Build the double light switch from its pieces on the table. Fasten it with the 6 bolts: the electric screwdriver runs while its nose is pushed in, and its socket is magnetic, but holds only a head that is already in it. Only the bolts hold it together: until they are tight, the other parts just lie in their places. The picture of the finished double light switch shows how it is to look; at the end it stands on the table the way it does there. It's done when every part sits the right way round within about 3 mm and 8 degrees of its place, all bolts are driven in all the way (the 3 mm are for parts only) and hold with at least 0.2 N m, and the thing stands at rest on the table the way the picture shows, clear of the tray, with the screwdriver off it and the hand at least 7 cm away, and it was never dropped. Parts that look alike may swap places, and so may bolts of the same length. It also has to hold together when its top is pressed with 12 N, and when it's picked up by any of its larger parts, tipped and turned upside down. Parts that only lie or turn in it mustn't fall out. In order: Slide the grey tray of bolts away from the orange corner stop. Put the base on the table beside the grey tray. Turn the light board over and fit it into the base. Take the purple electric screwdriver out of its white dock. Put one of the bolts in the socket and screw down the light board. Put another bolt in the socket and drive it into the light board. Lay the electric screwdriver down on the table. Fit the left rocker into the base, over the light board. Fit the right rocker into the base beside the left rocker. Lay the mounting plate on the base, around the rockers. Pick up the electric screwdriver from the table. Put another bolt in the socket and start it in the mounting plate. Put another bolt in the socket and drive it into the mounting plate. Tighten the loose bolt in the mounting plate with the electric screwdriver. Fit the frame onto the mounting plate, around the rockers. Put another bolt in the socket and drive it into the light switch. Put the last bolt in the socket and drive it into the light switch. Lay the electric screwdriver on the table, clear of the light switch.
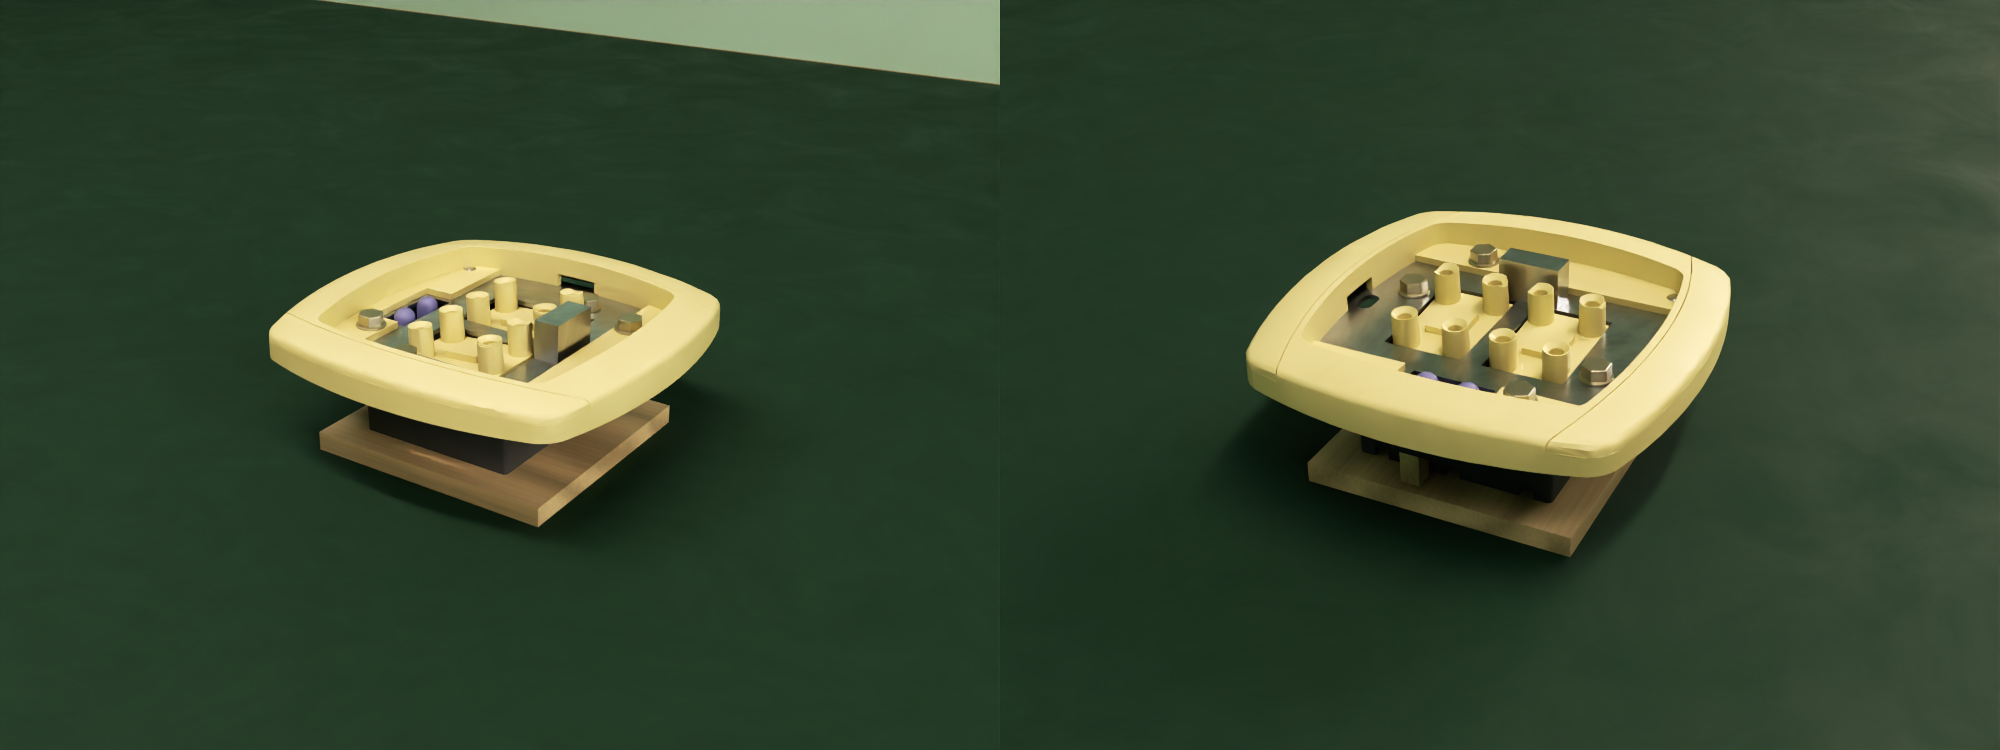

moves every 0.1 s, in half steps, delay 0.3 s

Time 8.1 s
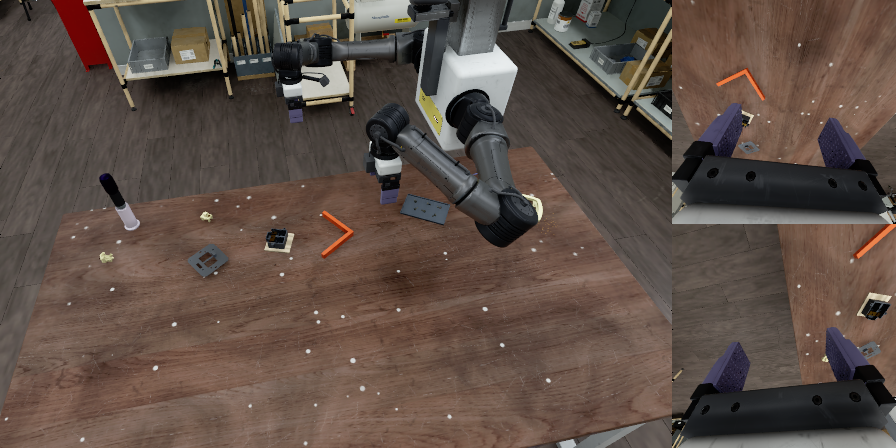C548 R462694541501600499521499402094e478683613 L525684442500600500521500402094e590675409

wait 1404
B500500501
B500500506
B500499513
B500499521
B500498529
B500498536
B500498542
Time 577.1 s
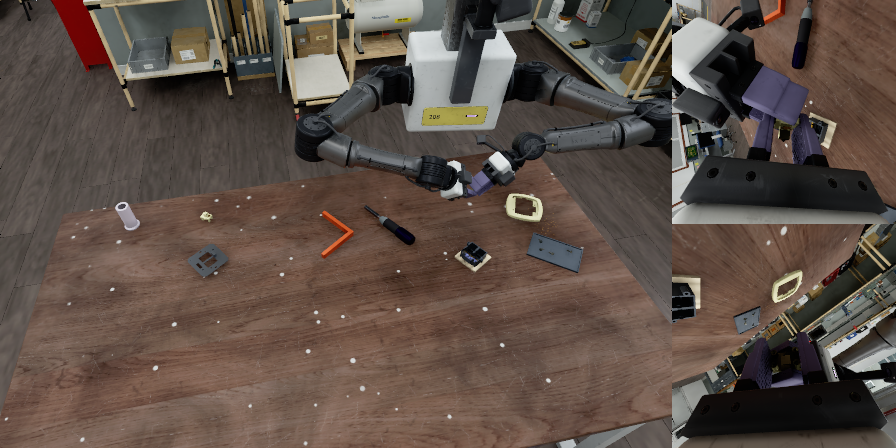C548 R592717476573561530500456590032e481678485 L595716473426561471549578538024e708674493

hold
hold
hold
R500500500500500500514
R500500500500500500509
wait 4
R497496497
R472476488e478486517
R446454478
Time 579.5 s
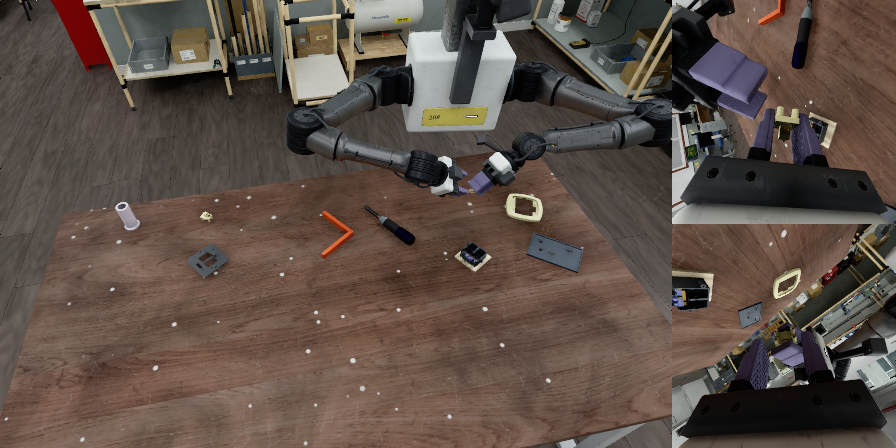C548 R584711473573561530500456590041e475676490 L595716473426561471550578538024e708674493

hold
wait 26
R501500498498500499500 L500500500504500501500
R499500498492498498500 L501500498510498501500
R498500493480496496500 L500502494518498501500e496482499
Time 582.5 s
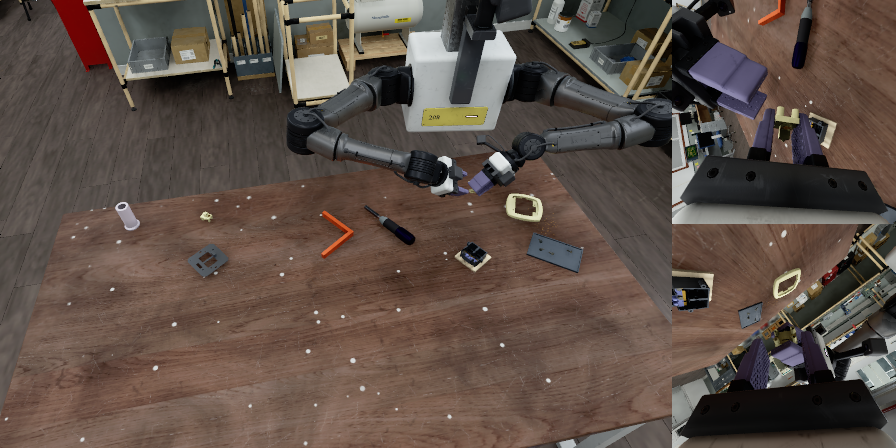C548 R584711473573561530500456590041e475676490 L595716473426561471550578538024e708674493

R495502488469494493500 L498504491530496505500
R494502486457490490500 L500504485544494507500
R492502483450488485500 L501504484552494509500
R493500481444488484500e478508517 L501500484555494510500
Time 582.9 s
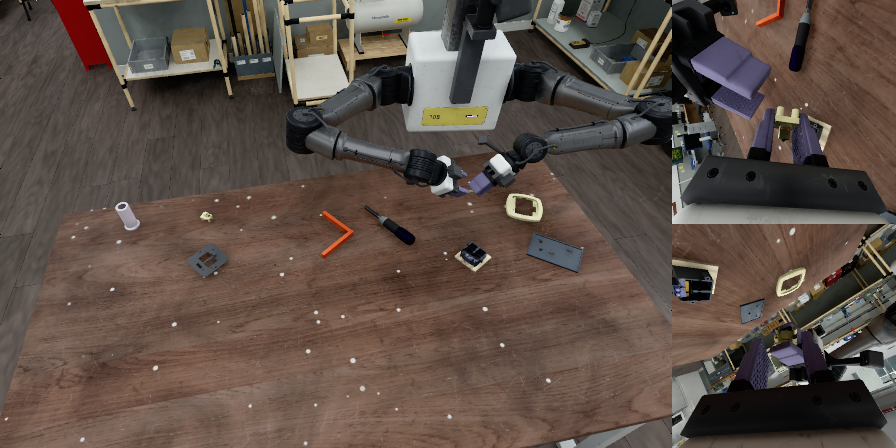C548 R583711471575562523496469595041e474676491 L595717472426563478547573550024e707671493

R493500481442488485500 L501502484560494509500
R493500481442488485500 L501502482560494509500
R493500481444488486500 L499504483557494510500
R493498481444488486500 L499500483557494510500
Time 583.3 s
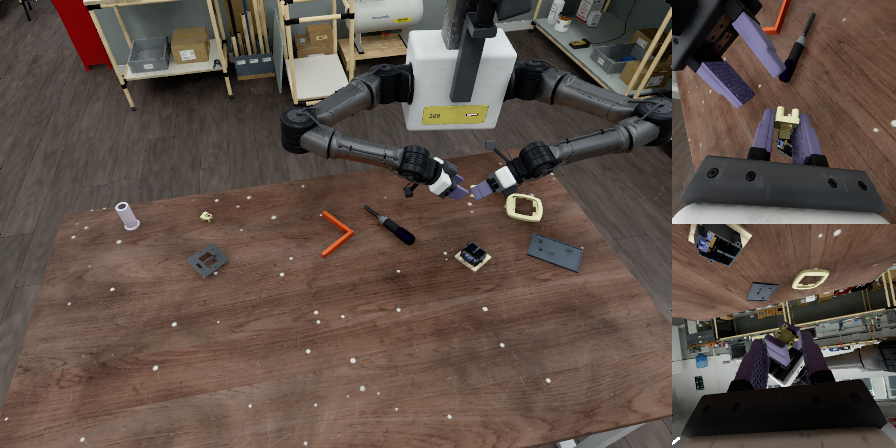C548 R582710467580560505486510598041e469678494 L595717469422563501540548578024e707675492

R492500483444488486500e482522518 L499500483560494509500
R493498481444488484500 L497500480560494509500
R494496484444488484500 L498500479558494509500e484554491
R494498486446488486500e487536517 L499498481554494509500e485568496
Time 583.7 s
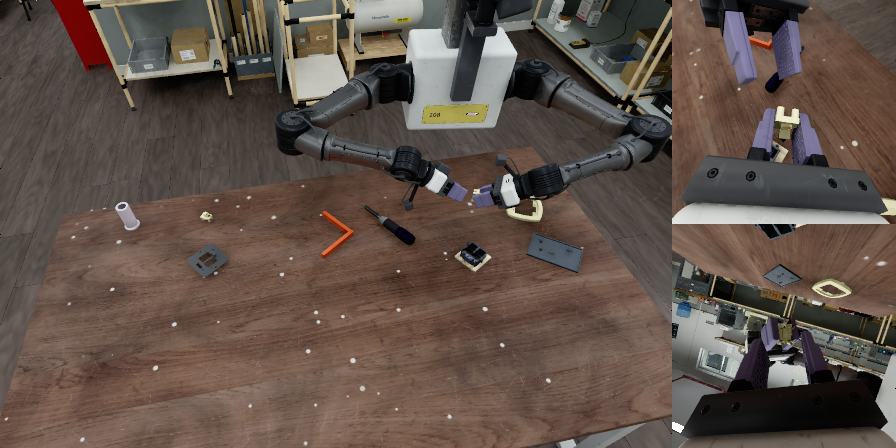C548 R580710464586549489480552583041e465683498 L595717465418551523534512593024e705687490

R493496488451490488500 L499498483550494508500e484572499
R495496488462492489500 L498498485540494505500e485560502
R496502493475494493500 L498502491526496503500
R499500496485496496500 L502500494514498502500
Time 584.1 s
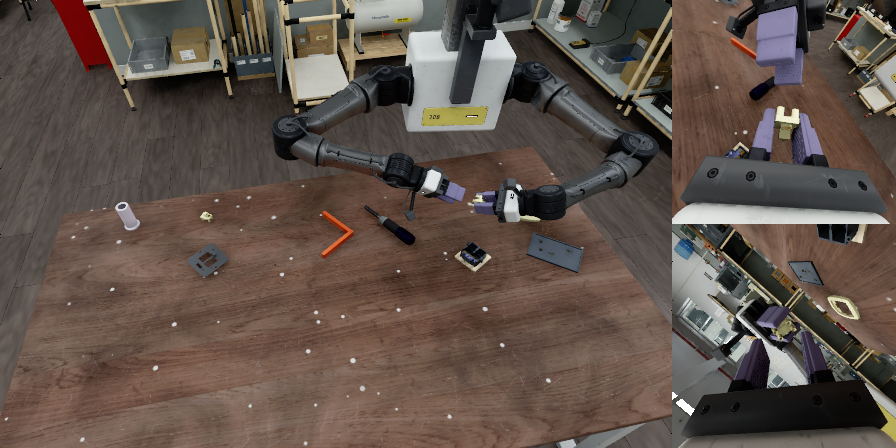C548 R579709460592534481481582553041e462691502 L594716461413533537530475592024e701700489

L503500497506500502500e498512501
hold
hold
hold
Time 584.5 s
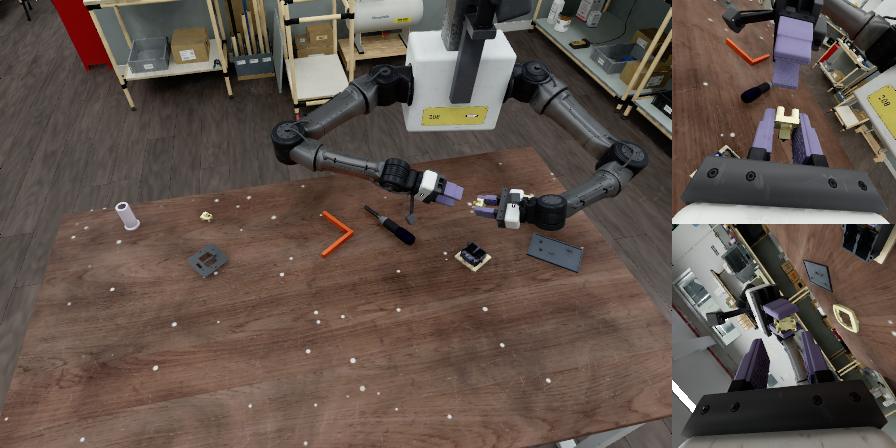C548 R579709459594527480483589541041e461696503 L595717460412526540529464588024e699706489

R500500500
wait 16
R509502498
R520506495
R536510492 L500500500
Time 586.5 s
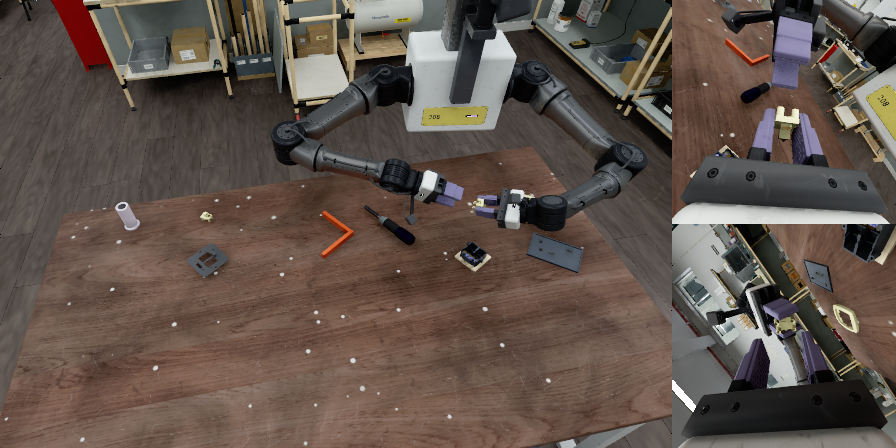C548 R579709459594527480483589542041e461696503 L594717460412526540529464588024e699706489

R549514489500502500500
R547514489e538492461
R536510492
R523506494
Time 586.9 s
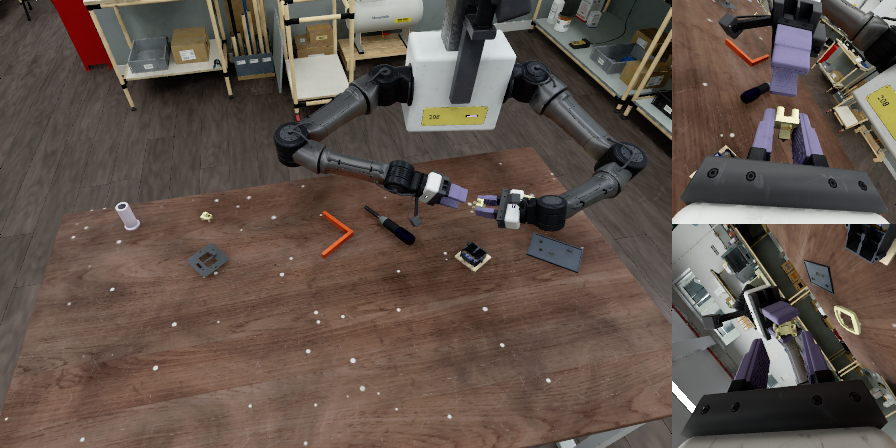C548 R584711458594527479483589542041e467694496 L594717460412526540529464588024e699707489

R513504498
R507502498
hold
hold
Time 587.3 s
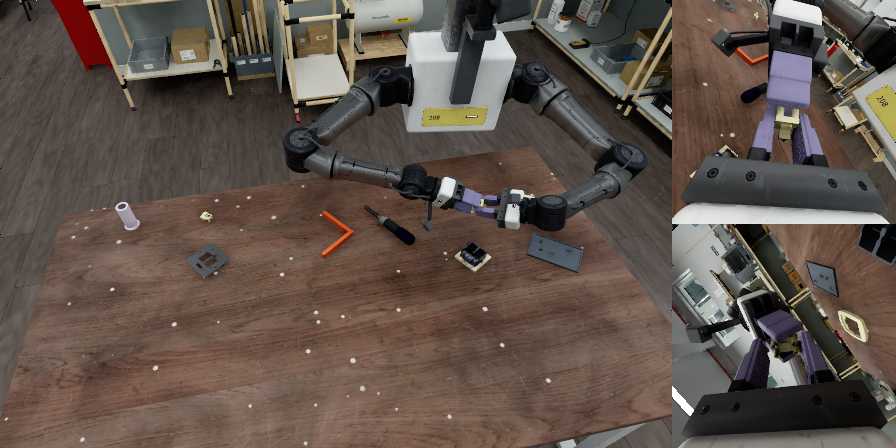C548 R591713456594527479483589542041e472695492 L594717460412526540529464588024e699707489

R498502499499500502460
hold
R500500500
hold
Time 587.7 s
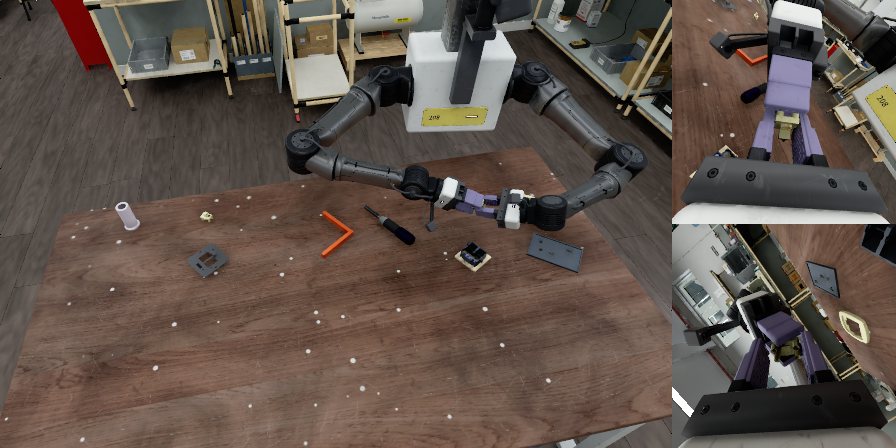C548 R592713456594528479483589542041e472695492 L594717460412526540529464588024e699707489

hold
hold
hold
hold
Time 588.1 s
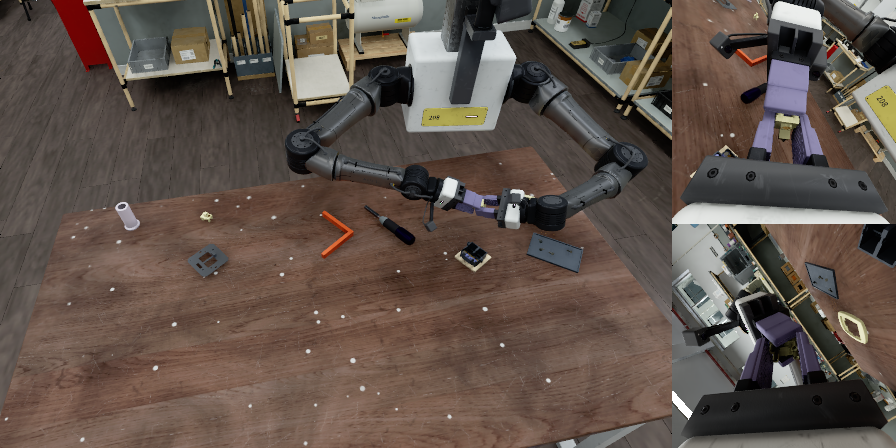C548 R592714456594528479483589542031e472695492 L594716460412526540529464588024e699707489

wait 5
L500500500500500500515
L500500500500500500510
hold
hold
L507498496
L541488481e515510513
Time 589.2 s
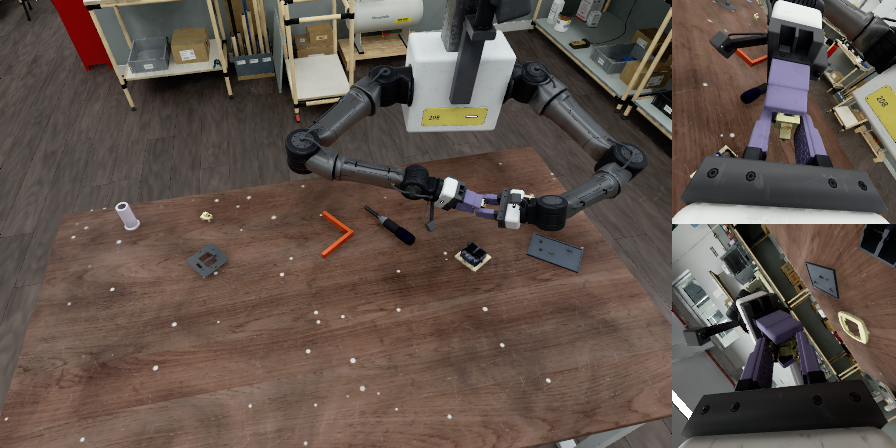C548 R592713456594528479483589542031e472695492 L594716460412526540529464589039e699707489

L567480470
L550486479
L517494492
hold
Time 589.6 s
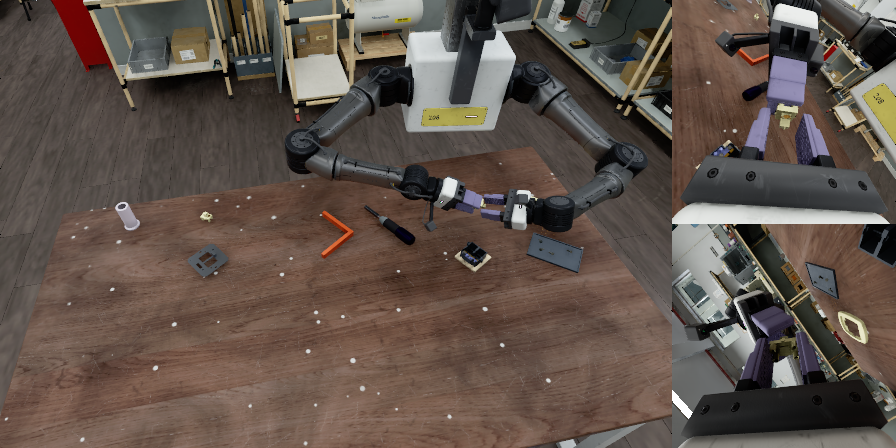C548 R592713456594528479483589542031e472695492 L602714456412526540529464589034e702708491

hold
hold
hold
hold
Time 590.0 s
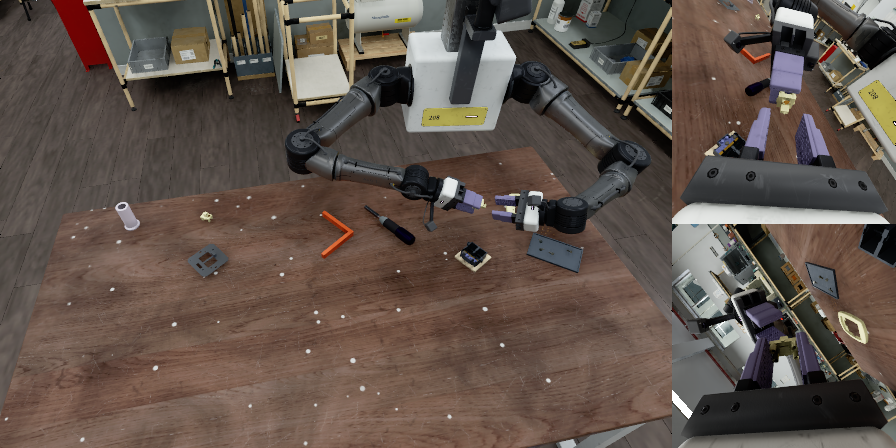C548 R592713456594528479483589542031e472695492 L604714455412526540529464588034e703707492

hold
hold
hold
hold
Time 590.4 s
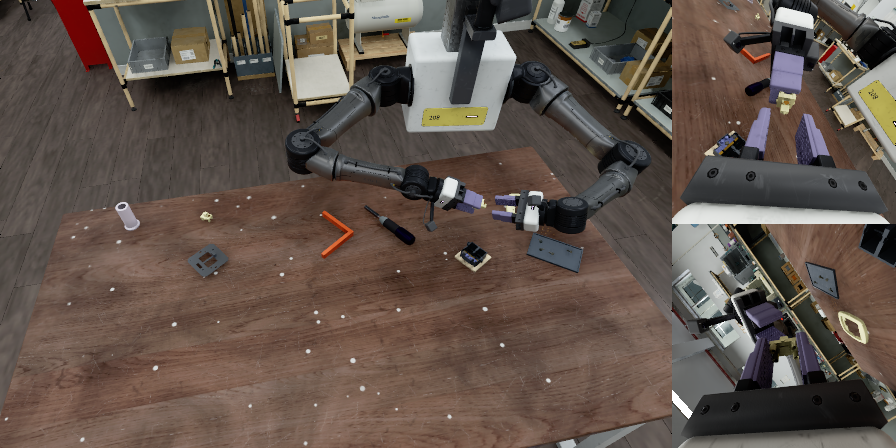C548 R592713456594528479483589542031e472695492 L604714455412526540529464589034e703707492

hold
hold
hold
hold
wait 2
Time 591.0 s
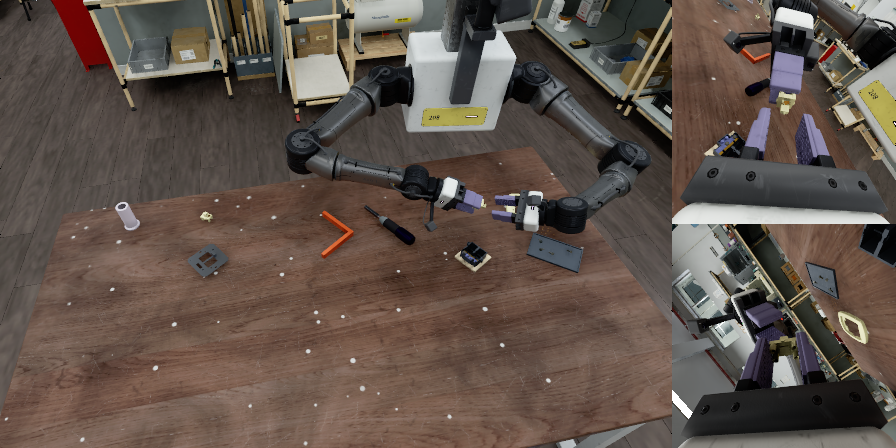C548 R592713456594528479483589542031e472695492 L604714455412526540529464589034e703707492

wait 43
R500500500500502500500 L502500501
R500504500506506502500 L507500504e503508505
R502510499511512505500 L515500506
R504516495520520510500 L528502510e516516517
R505522491530530513500 L540500514
R503528488537540515500 L549502516
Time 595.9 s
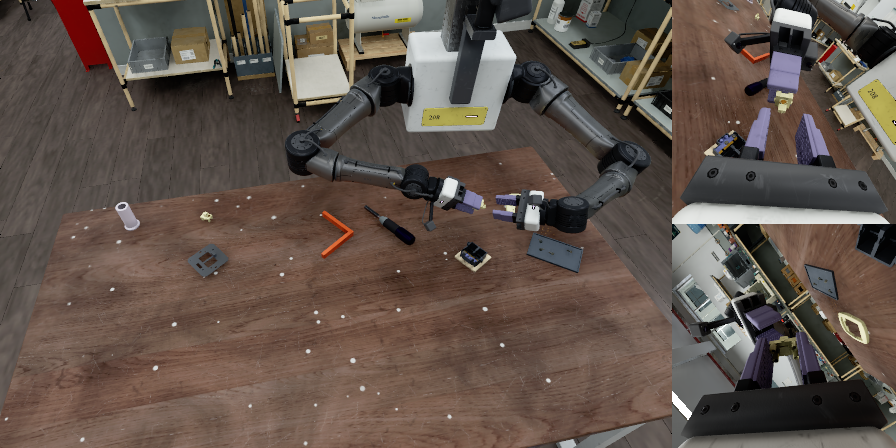C548 R592714456592531476483587546031e473699492 L606714456412526540529464589034e704708493

R503530488542546519500 L555502518
R503532490544548521500 L558502521
R504532493544546521500 L558502521
R504534493544546521500 L557504519
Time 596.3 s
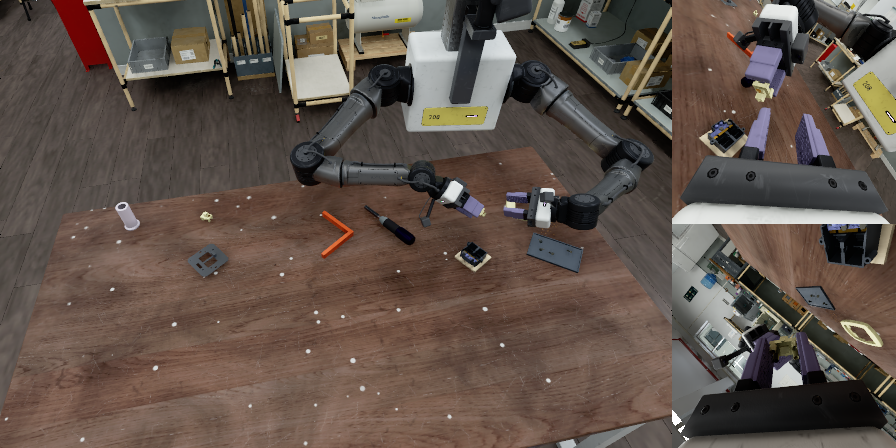C548 R593720454579549463490569571031e478707490 L616714459412526540529464589034e711710499

R502534494544546521500 L557504519
R502532494544546521500 L557502519
R503532497544546521500 L555500518
R502532499544546521500 L549500516
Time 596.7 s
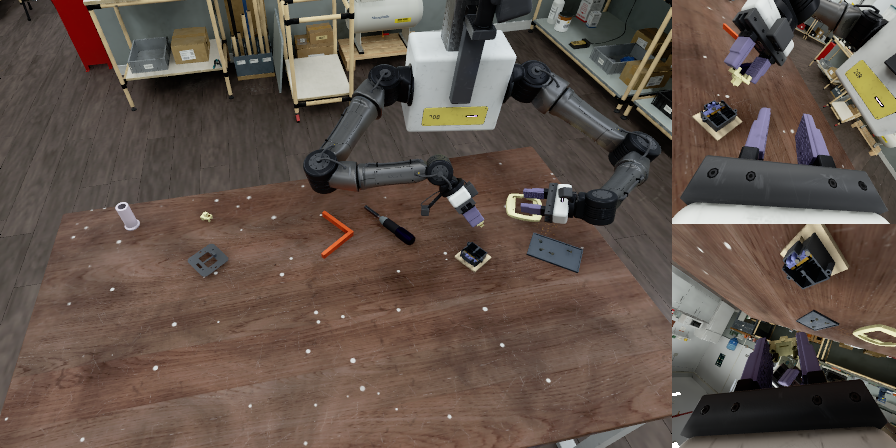C548 R594727452555573460510542590031e489708483 L629715464412526540529464589034e719709508

R502530499542546519500e553488476 L542500514
R502528501542544519500 L528500510
R502528501544544521500 L515500504
R504530501542544521500 L508500502
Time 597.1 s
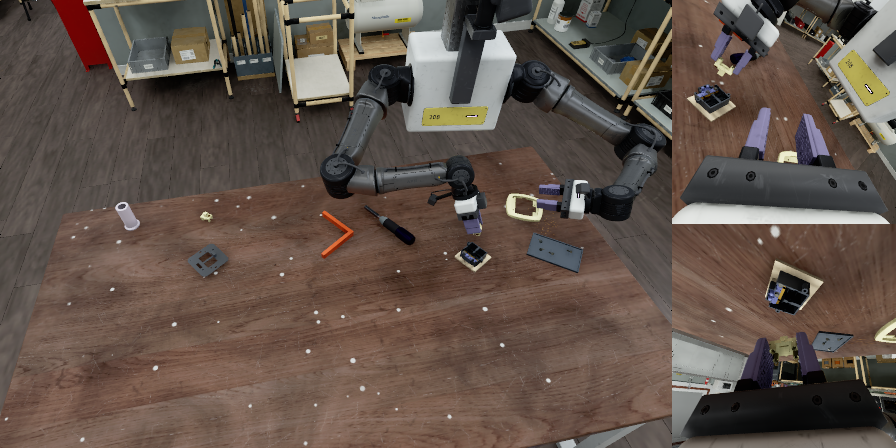C548 R594734452530591472538515591031e501706477 L640715467412526540529464589034e725708515

R504528499539540518500
R504528501532532513500 L500500500
R504526501522524511500
R502520501513512506500
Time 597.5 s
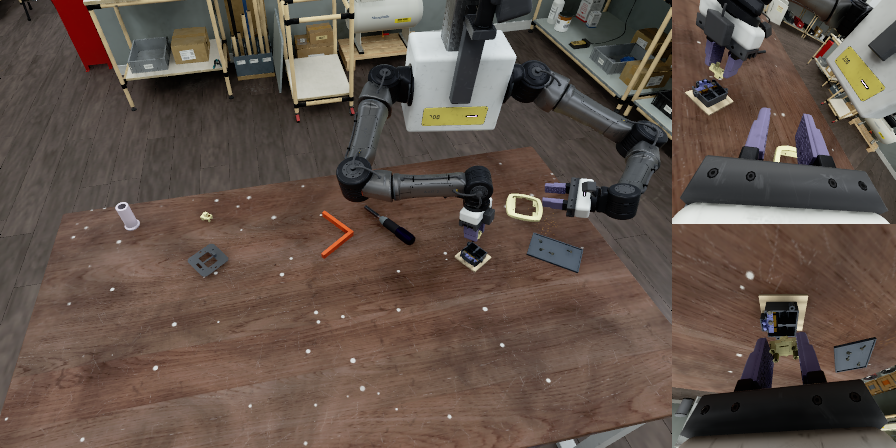C548 R595741452511599496565496576031e512707474 L642715468412526540529464589034e727708516

R500512500506504502500
hold
hold
hold
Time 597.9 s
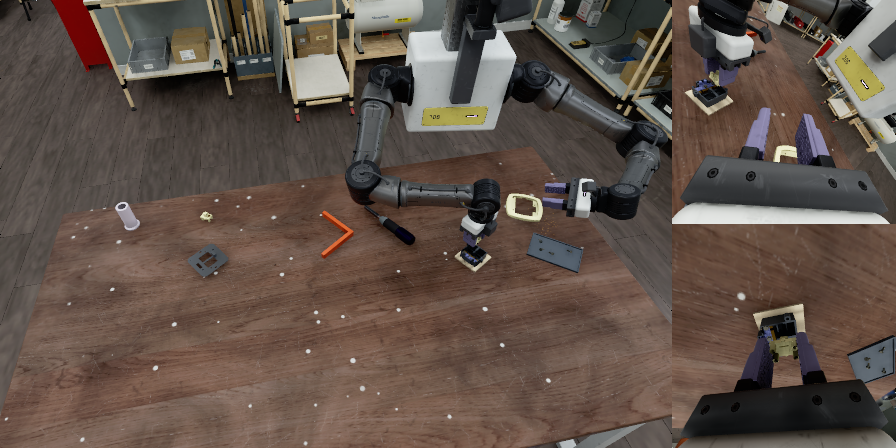C548 R595745452506600507574491567031e516709474 L642715468412526540529464588034e726708516

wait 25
R500504500
R500508500
R499516502498502499500
R498522501
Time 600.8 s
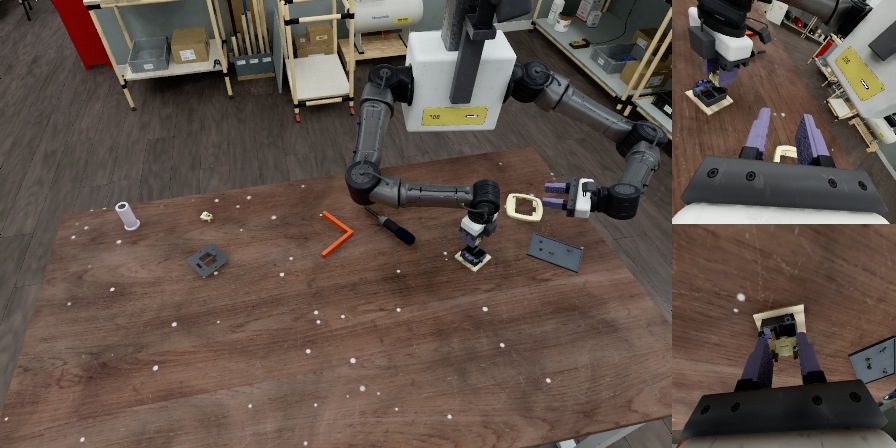C548 R595745452506600507574491567031e516709474 L642715468412526540529464588034e726708516

R498524501498500501500
R498524499498500501500
R500520500498500499500
R500514500
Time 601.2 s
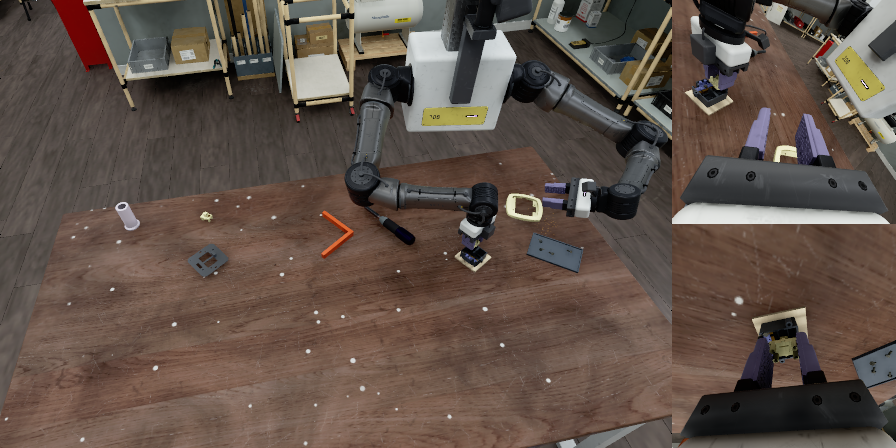C548 R595750452506600506574492566031e515711474 L642715468412526540529464588034e726708516

R499508502
R500504500
R500502500
hold
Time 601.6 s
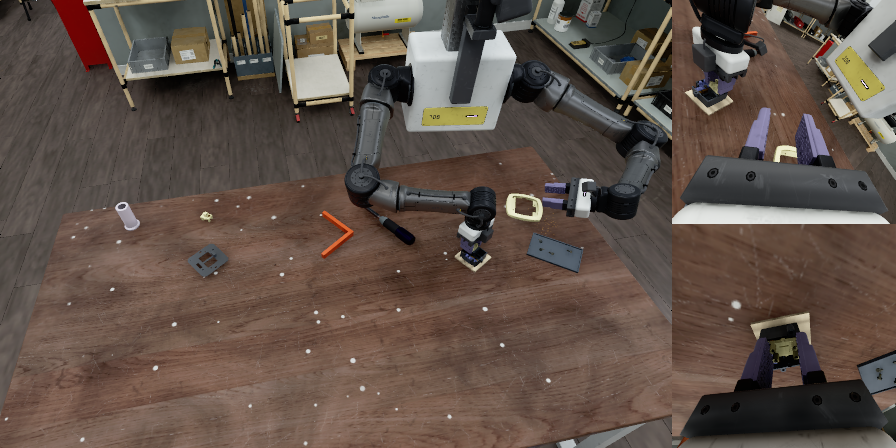C548 R595753452506600505574492566031e515713475 L642715468412526540529464588034e726708516

R501500498
R501500498
hold
hold
hold
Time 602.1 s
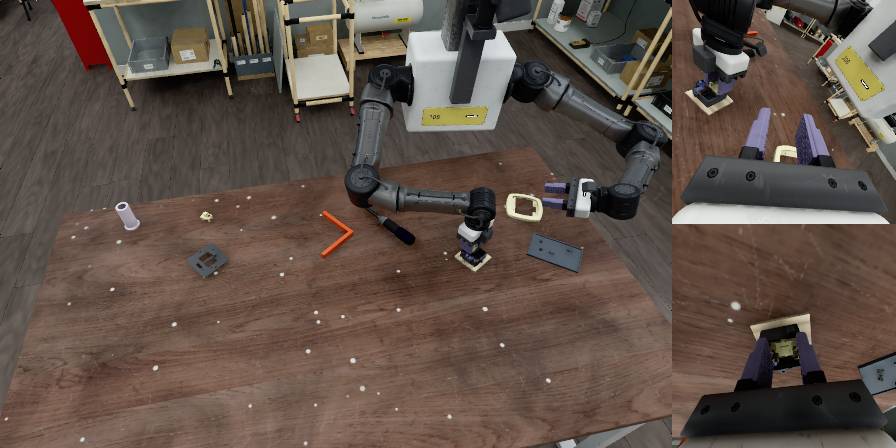C548 R595753452506600505574492566031e515713475 L642715468412526540529464588034e726708516

hold
hold
R500502500
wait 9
R500502500
R500504500
hold
R500500500500500500514
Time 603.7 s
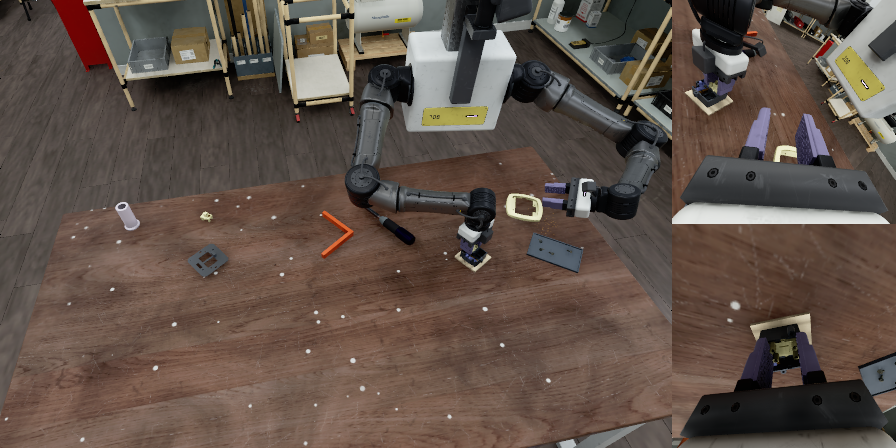C548 R595753452506600505574492566031e515713475 L642715468412526540529464588034e726708516

R500500500500500500504
hold
hold
hold
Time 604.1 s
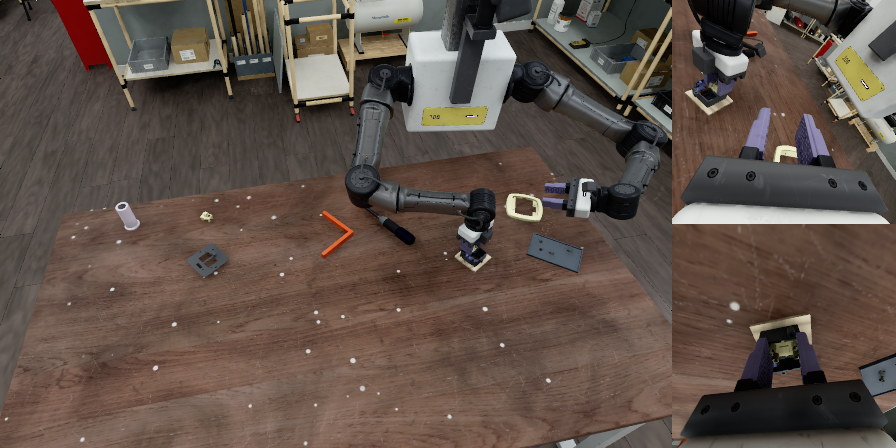C548 R595754452506600505574492566031e515714475 L642715468412526540529464588034e726708516

hold
hold
hold
hold
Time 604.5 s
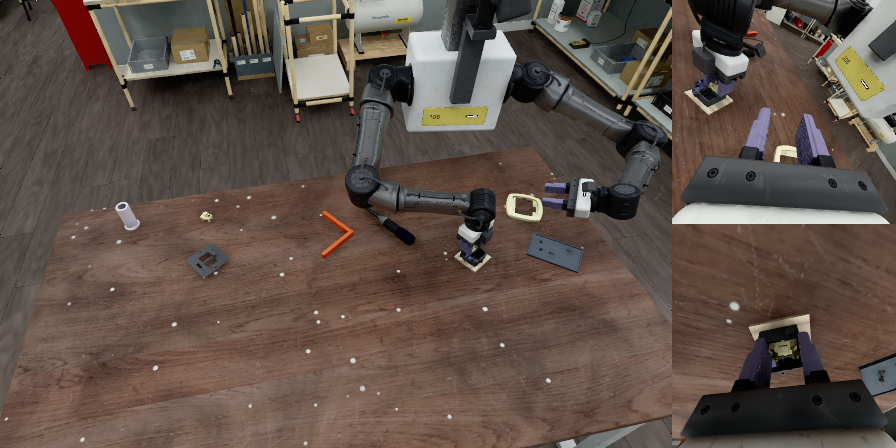C548 R595754452506600505574492566035e515714475 L642715468412526540529464588034e726708516

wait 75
R500496500
R500492500
R498482499
R494468500
R478460504500500500484
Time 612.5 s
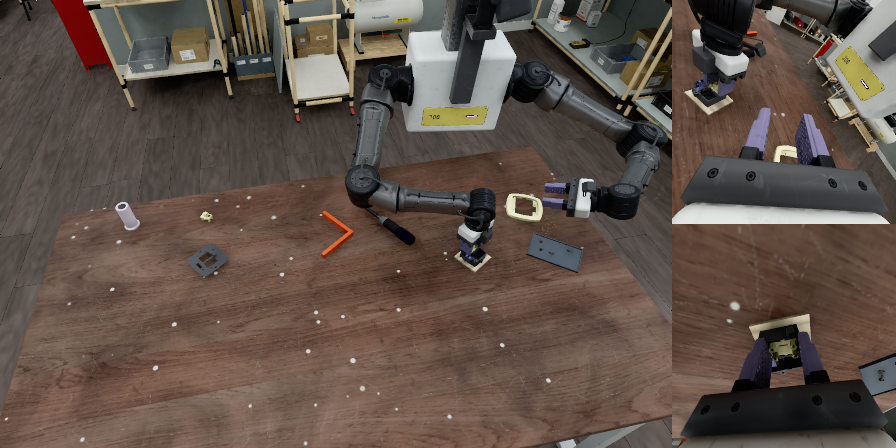C548 R595753452506600505574492566035e515713475 L642715468412526540529464588034e726708516

R457462506500498500500
R436472511500494500500
R418486516499494502500e423486521
R407498519499494502500
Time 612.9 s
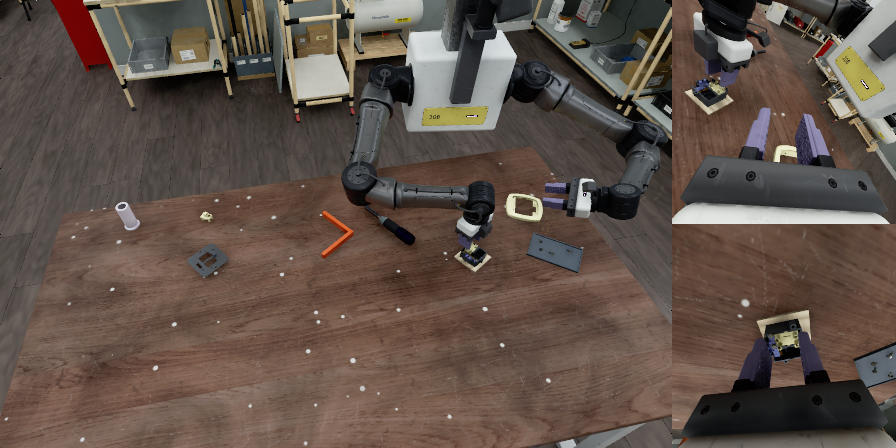C548 R590746453506600505574492567035e510710475 L642715468412526540529464588034e726708516

R403500518500494500500
R403500518500492500500
R403500518499492502500
R404500516499492502500
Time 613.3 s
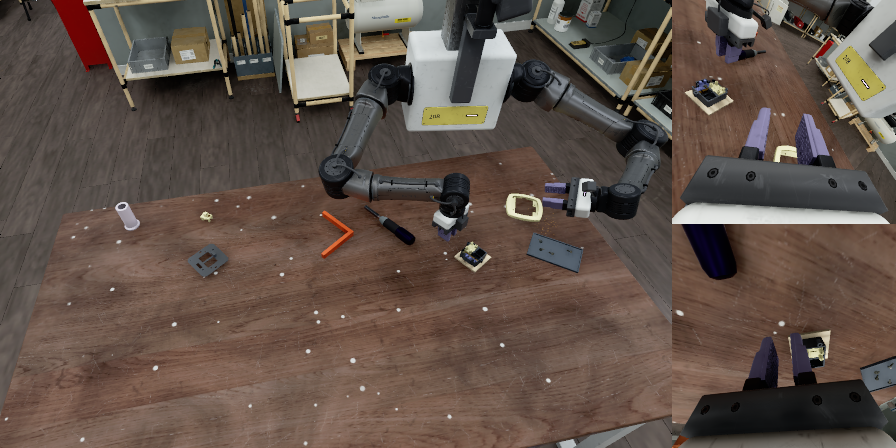C548 R571744456506600504571493570019e492708481 L642715468412526540529464589034e726707516

R404500516499494502500
R403500518499494502500
R405500518501492502500
R406500516502492501500e433478564
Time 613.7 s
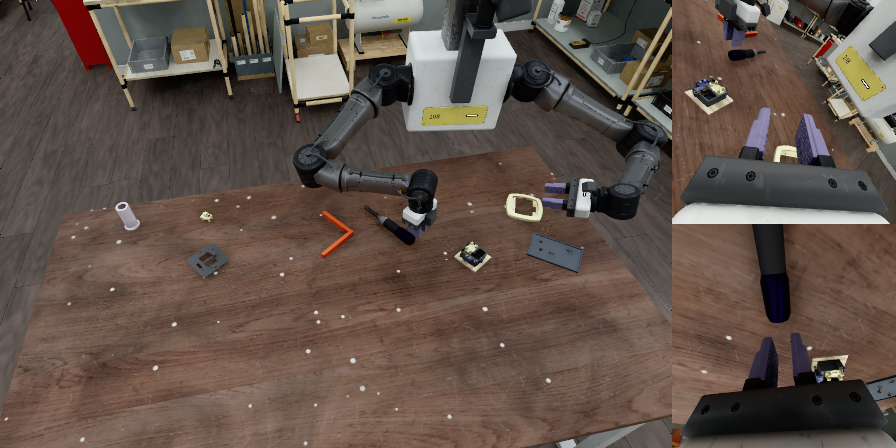C548 R550744460505600503567494574019e474706493 L642715468412526540529464589034e726707516

R404500516500494500500
R402500515499494502500
R403502518499492502500
R403502518499492502500
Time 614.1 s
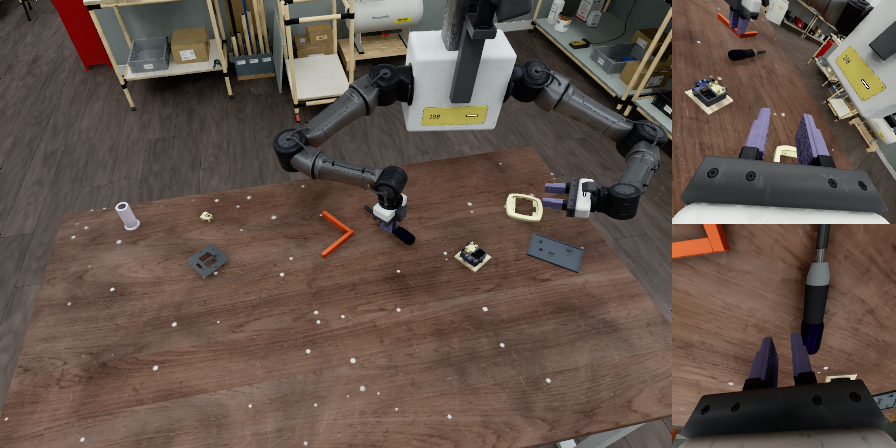C548 R529744464504600504562494578019e459702507 L642715468412526540529464589034e726708516

R404502516499494502500
R402500515500494500500
R402500515500494500500
R402500515499494502500
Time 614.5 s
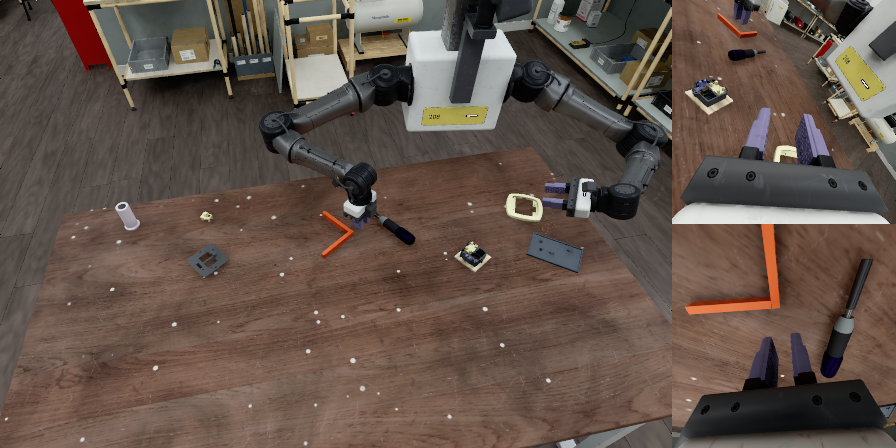C548 R508744468503600503558496581019e448698524 L642715468412526540529464589034e726708516

R404498516498492501500
R405498518498492501500
R403500519499494502500
R403500518499494502500
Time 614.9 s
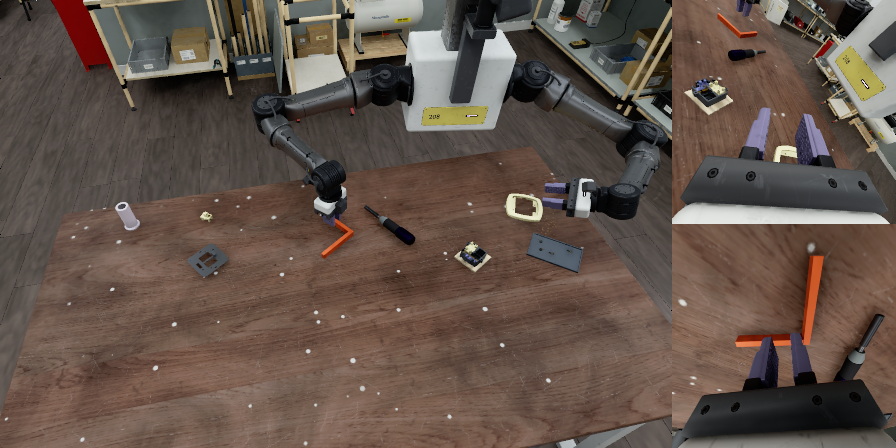C548 R486744471503600503554496584019e442692540 L642715468412526540529464589034e726708516

R405500518499492502500
R405498518499492502500
R403498518500494500500
R403500518500494500500
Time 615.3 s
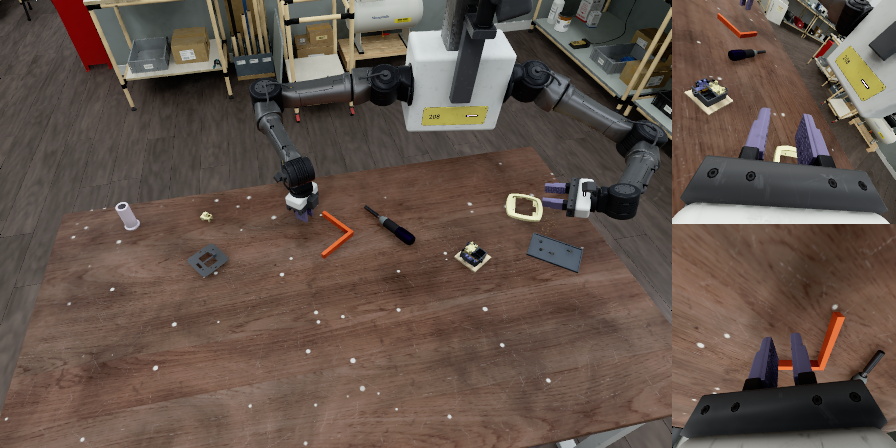C548 R465744475502600502549497587019e440687552 L642715468412526540529464588034e726708516

R404500516499494502500
R404500516499494502500
R403502518499492502500e499500518
R405500518499492502500 Le500496500
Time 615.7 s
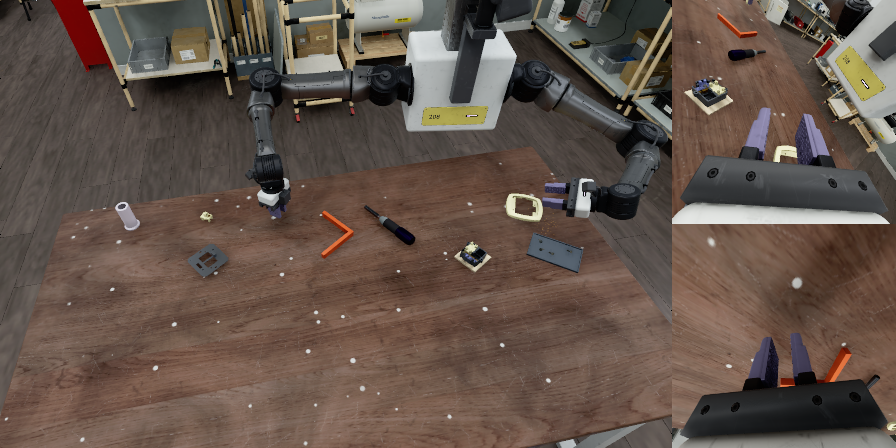C548 R444743479501600502544497590019e439684559 L642715468412526540529464588034e726708516

R405498518498494501500e500502506
R403498518498494501500 Le500496500
R403502518499492502500e500510494
R404498516499492502500
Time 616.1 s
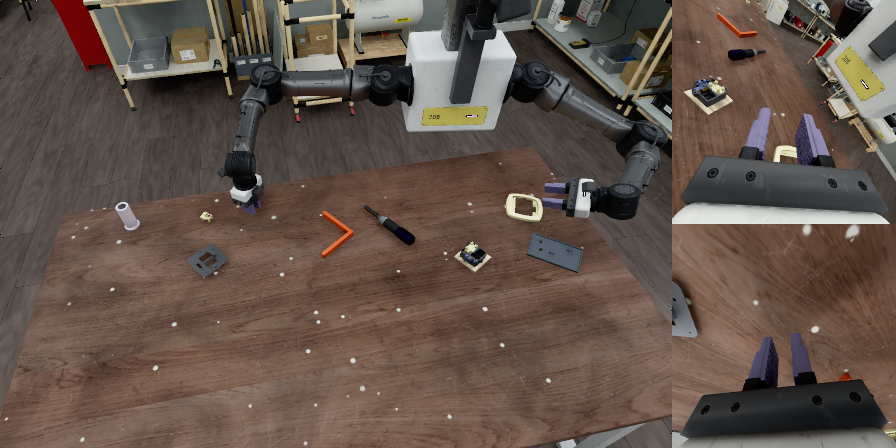C548 R423743483501600501540499592019e439683562 L642715468412526540529464589034e727708516

R404502514499494502500
R411498514499494502500 L500498500
R419500514499494502500
R438502511499496502500
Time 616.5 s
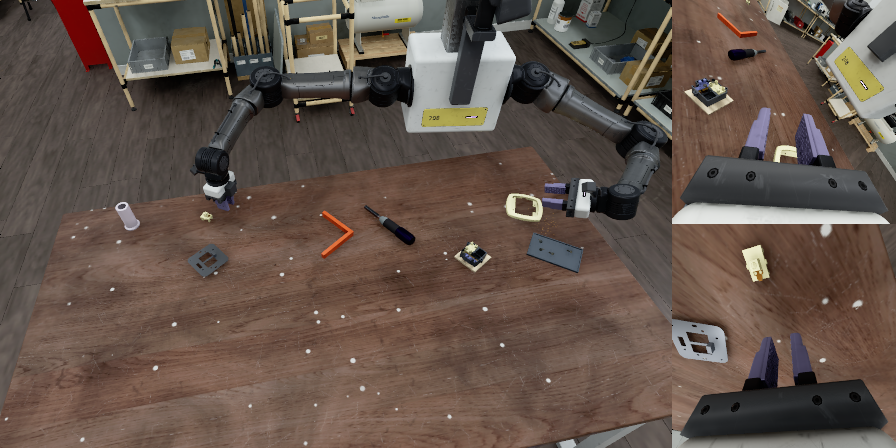C548 R401743486500600501534499594019e439685558 L642715468412526540529464588034e727708516

R460502507499498502500
R479500502499498502500
hold
hold
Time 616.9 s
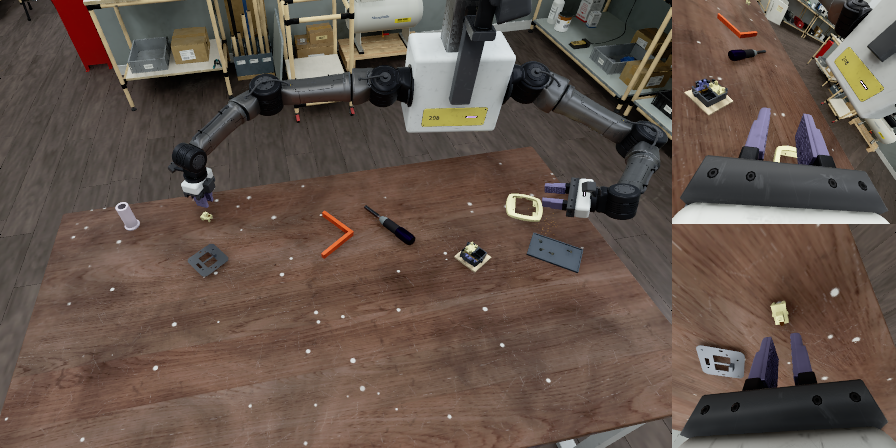C548 R387743489500600500531500595019e439688553 L642715468412526540529464588034e727708516

hold
hold
hold
hold
hold
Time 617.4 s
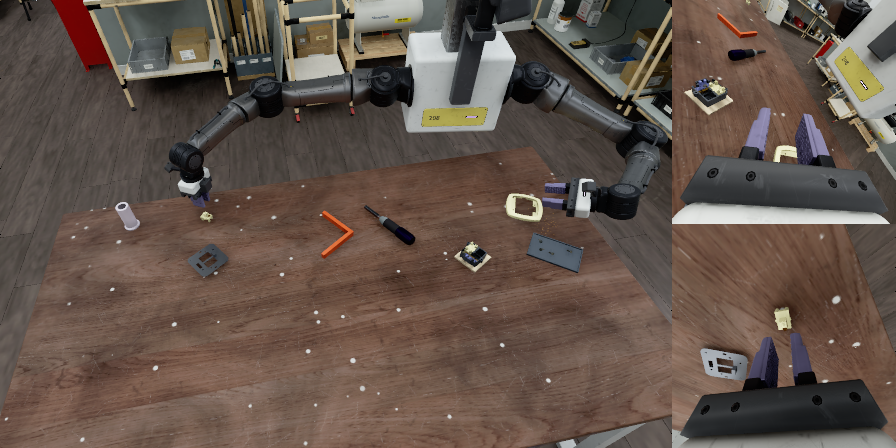C548 R386743489499600500531500595019e440688552 L642715468412526540529464588034e727708516

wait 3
R500502500
R498510499
R498524499
R498540499e502504486
R498552499502502501500
R499548498
R499538498500500500500
